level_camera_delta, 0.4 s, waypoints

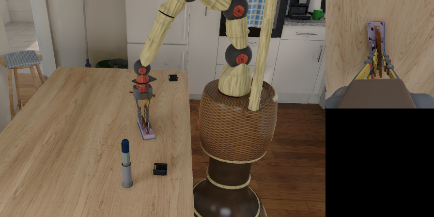R -91 875 1452, 0 100 0, -97 0 -25, 15. Base. Camera 944, 1 49 87, 100 -1 0

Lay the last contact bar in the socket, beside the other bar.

R500495500500500500510
